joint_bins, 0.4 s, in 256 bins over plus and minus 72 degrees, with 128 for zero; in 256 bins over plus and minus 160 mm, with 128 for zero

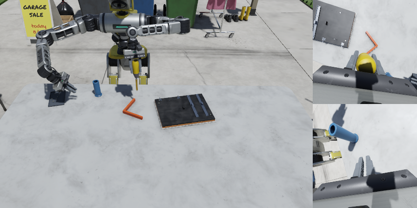R joints 78 60 -91 80 -59 82 -62, 434 -282 83, -24 52 -82, 93 -14 -35, 8. L joints 110 33 -96 109 -95 89 -90, 462 110 246, 36 8 -93, 23 -97 1, 37. Torso joints 356. Base. Camera 1570 227 978, -75 0 -66, -1 100 0

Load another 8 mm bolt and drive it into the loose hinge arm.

136 151 119 157 82 120 180 21 124 161 126 140 121 120 100 64 128 128 128 128
